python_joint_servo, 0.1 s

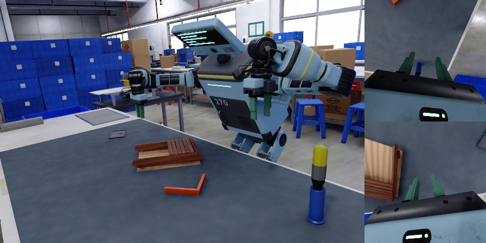R joints 118 56 -76 109 -88 101 53, 490 -290 173, 0 -1 -100, 0 -100 1, 30. L joints 139 77 -81 104 101 -113 -64, 428 456 282, 1 -1 -100, -100 6 -1, 51. Torso joints 352. Base. Camera 1129 1002 513, -56 -79 -27, -80 59 -8
right.servo_j([2.066, 0.972, -1.335, 1.895, -1.534, 1.771, 0.924])
right.gripper.move(0.030)
left.servo_j([2.426, 1.348, -1.420, 1.818, 1.767, -1.975, -1.118])
left.gripper.move(0.051)
torso.move(0.352)
base.move(0.000, 0.000, 0.000)

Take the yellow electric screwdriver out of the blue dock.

left.servo_j([2.406, 1.385, -1.405, 1.696, 1.692, -2.004, -1.241])
left.gripper.move(0.054)
